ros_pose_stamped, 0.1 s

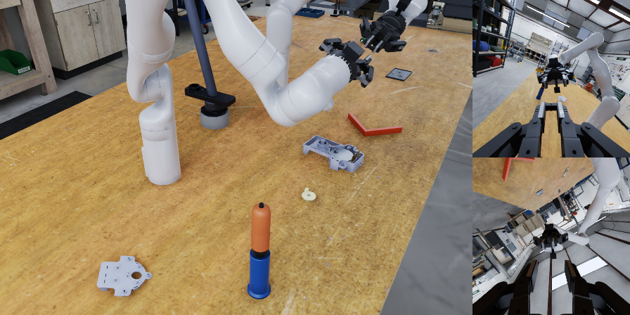R 483 -94 364, 0 100 -3, -86 1 51, 43. L 488 27 355, 0 -100 -8, -92 -3 39, 17. Camera 752 -1003 692, -46 69 -56, 84 55 -1
right_pose: {position: {x: 0.4833, y: -0.0939, z: 0.3636}, orientation: {x: -0.356, y: 0.622, z: 0.605, w: 0.347}}
right_gripper: {position: 0.0425}
left_pose: {position: {x: 0.4875, y: 0.0275, z: 0.3550}, orientation: {x: 0.612, y: -0.408, z: 0.374, w: 0.565}}
left_gripper: {position: 0.0170}

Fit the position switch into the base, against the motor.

right_pose: {position: {x: 0.4722, y: -0.1333, z: 0.3526}, orientation: {x: -0.365, y: 0.647, z: 0.586, w: 0.323}}
right_gripper: {position: 0.0824}
left_pose: {position: {x: 0.4852, y: 0.0271, z: 0.3411}, orientation: {x: 0.609, y: -0.468, z: 0.389, w: 0.509}}
left_gripper: {position: 0.0000}
